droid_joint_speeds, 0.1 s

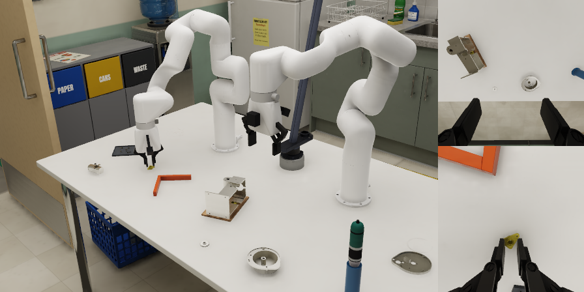R joints 11 2 -24 151 2 27 -75, 411 -414 42, 0 0 -100, 86 -50 0, 20. L joints 38 -20 -21 121 -7 78 -160, 433 242 315, 0 0 -100, 0 100 0, 89. Camera 1446 1161 953, -61 -67 -42, -73 69 -5

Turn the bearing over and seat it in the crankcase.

[-0.01, 0.08, 0.02, 0.01, 0.08, -0.08, -0.06, 0.78, 0.00, 0.00, 0.00, 0.00, 0.00, 0.00, 0.00, 0.00]
